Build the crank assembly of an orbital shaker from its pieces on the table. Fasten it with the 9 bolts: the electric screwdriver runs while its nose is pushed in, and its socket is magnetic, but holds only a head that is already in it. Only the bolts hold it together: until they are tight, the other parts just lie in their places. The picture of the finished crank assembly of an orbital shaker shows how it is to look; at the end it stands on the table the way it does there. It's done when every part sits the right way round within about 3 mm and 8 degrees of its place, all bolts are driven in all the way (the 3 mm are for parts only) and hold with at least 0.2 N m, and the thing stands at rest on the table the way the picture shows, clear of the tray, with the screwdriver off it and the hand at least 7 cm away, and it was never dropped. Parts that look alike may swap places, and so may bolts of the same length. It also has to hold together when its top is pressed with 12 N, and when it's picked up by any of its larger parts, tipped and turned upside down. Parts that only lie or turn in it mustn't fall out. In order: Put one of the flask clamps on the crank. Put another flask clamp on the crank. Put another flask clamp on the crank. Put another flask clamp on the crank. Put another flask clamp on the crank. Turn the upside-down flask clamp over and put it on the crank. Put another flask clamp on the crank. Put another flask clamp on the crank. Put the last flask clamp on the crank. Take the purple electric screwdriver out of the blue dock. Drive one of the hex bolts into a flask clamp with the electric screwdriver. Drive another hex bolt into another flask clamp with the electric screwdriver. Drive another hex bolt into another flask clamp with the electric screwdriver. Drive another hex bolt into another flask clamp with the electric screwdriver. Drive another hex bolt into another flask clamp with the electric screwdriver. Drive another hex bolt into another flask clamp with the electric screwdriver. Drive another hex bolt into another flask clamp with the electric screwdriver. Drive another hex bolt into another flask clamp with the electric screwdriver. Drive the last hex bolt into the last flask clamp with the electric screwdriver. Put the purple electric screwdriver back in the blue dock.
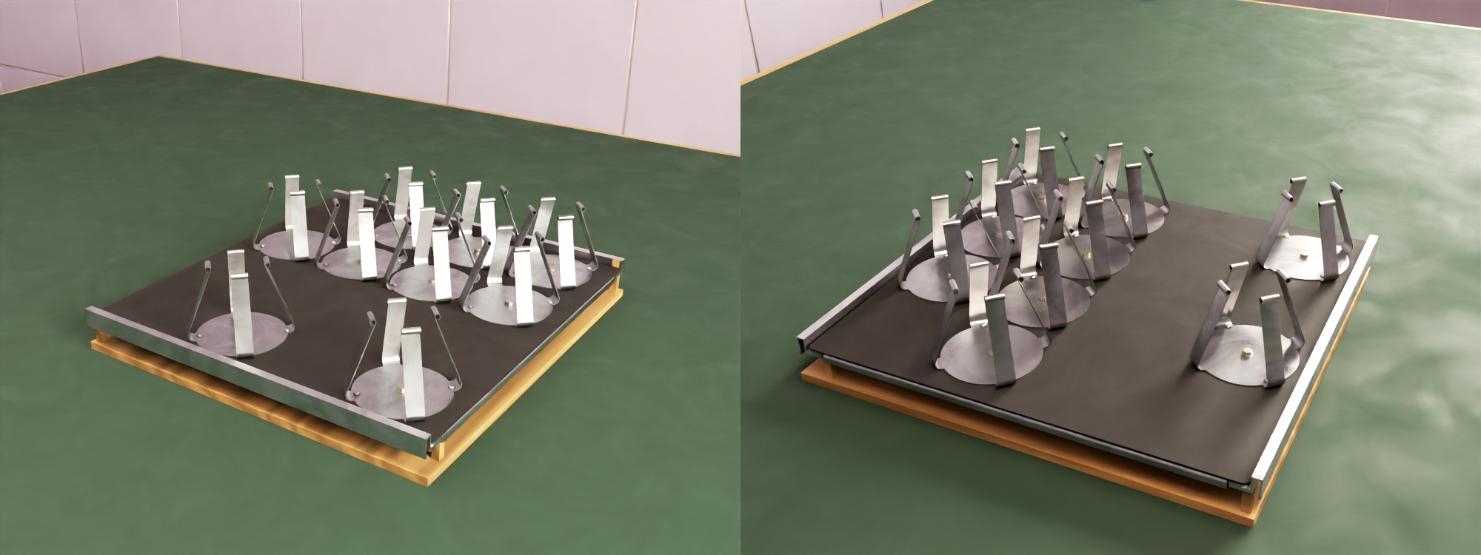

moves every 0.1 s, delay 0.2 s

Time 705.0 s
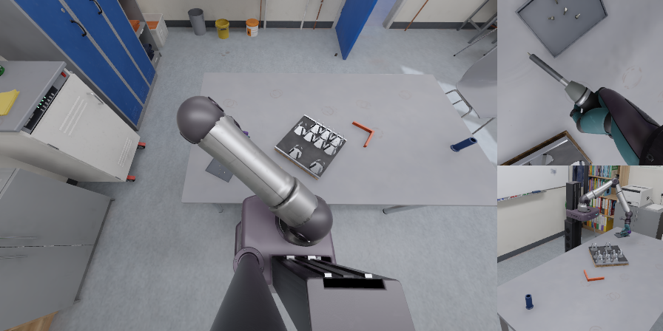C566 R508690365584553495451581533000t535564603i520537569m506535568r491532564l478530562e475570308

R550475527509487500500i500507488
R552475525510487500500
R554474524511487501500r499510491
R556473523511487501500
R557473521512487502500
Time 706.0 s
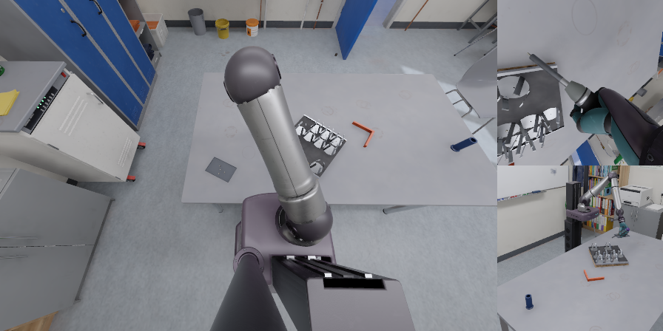C566 R551670387578549540438570536000t535564603i520537569m505535568r491532564l478530562e502552316

R564475503518486506500
R564476499520486507500
R564477496520486509500
R564478492520486510500m499509492
R564479490520486510500
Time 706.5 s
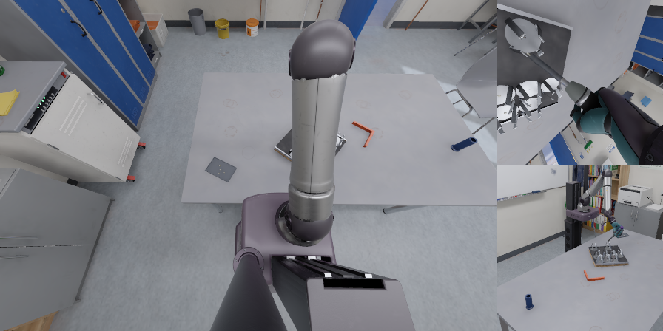C566 R575660390564540566426555539000t535564603i520537569m506535568r491532564l478530562e529544319

R564481487521486511500
R564484485521486512500
R566487483521486513500
R565491481520487513500i501507488
R558498482518489511500
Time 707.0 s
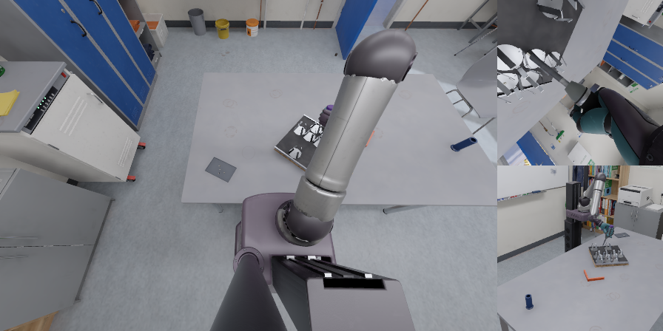C566 R600652387545525586413533536000t535564603i520537568m505535568r491532564l478531561e557549321

R547506484515491510500
R530518489510494506500m500509493
R517527494505496504500
R506533497
R501533499r500510491
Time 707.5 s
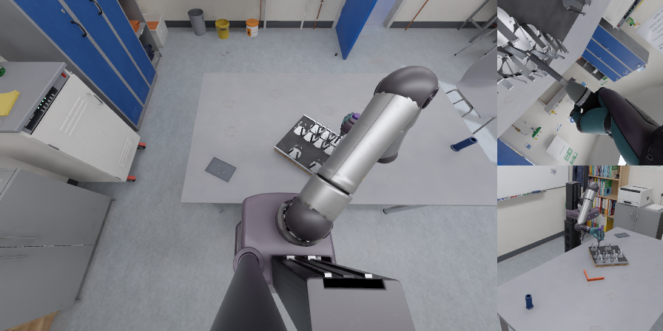C566 R619654381530510595405513529000t535564603i520537568m505535568r491532564l478531561e582565322

R498528499
R498520499
Rm500509493
R499504498r499510491
hold
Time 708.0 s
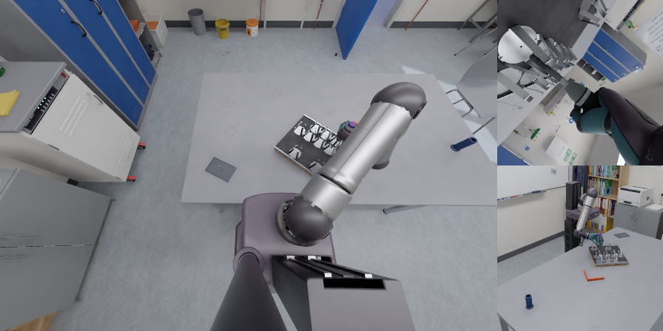C566 R620666381529509595405512528000t535564603i520537568m505535568r491532564l478531561e589576325

hold
R499499499
hold
hold
Rr498510491l500509488
hold
hold
hold
Rr499510492
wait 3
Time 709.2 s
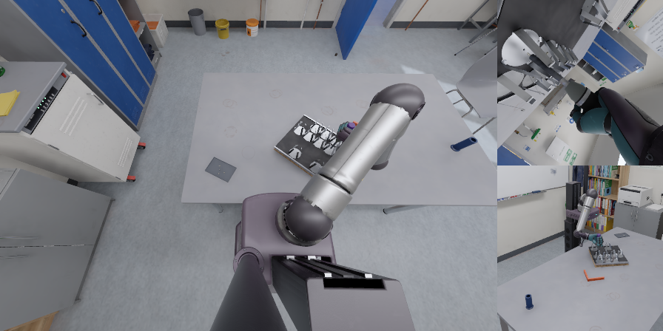C566 R620666381529510595405512528000t535564603i520537568m505536568r491532564l478531561e589577325

hold
Ri500507488
Rm501509492
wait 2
R498500499499500499500
R497501499
R497503499m500509492r499510491
R498504499i501507488
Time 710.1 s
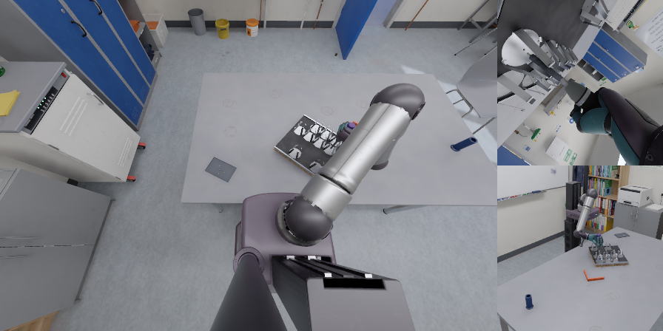C566 R620666381529510595405512528000t535564603i520537568m506536568r491532564l478531561e589577325

R499504499
R500503500m499509493
hold
R500500500
hold
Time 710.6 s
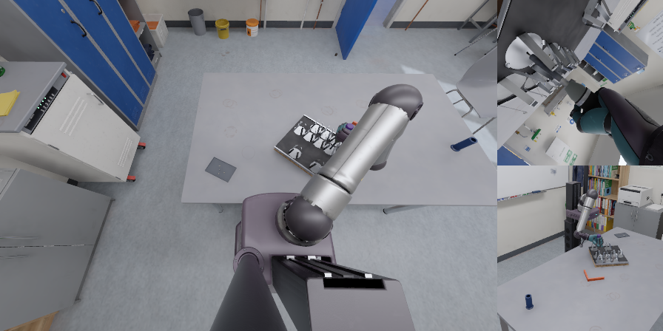C566 R619668381529510595405513528000t535564603i520537568m506535568r491532564l478531561e589579326

hold
R498499500
hold
R497499499l500509487
hold
R499498498
R500498497
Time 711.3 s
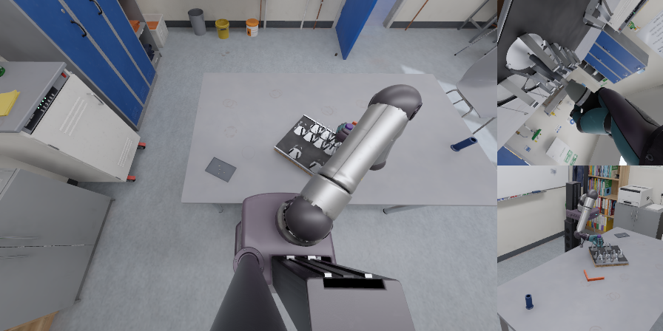C566 R619669381529510595405513528000t535564603i520537568m505536568r491532564l478531561e589579326

R501499498
hold
hold
R499499499
Rm500509492
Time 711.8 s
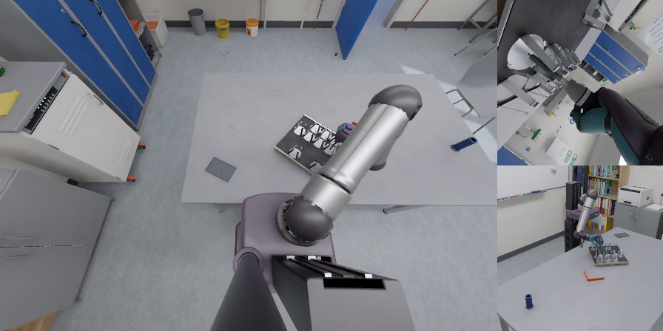C566 R620669381529510595405513528000t535564603i520537568m505536568r491532564l478531561e590579326

hold
hold
hold
hold
hold
Ri501507489
hold
hold
Rm500509493
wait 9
R499499499
R499500499i500507489
R498501499r499510492
R499502500
hold
R498501500
R497501499
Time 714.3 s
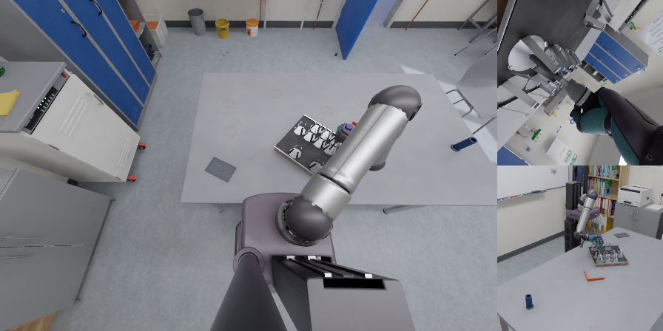C566 R619669381529510595405513528000t535564603i520537568m505536568r491532564l478531561e590579326

hold
R498500499l501509487
R500500500
R501500501i501507489
R502500500
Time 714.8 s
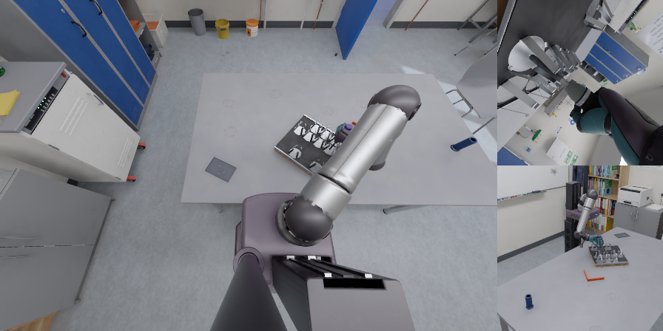C566 R619670381529510595405514527000t535564603i520537568m505536568r491532564l478531561e589579326

hold
R500499497r499510491
R498499496
hold
hold
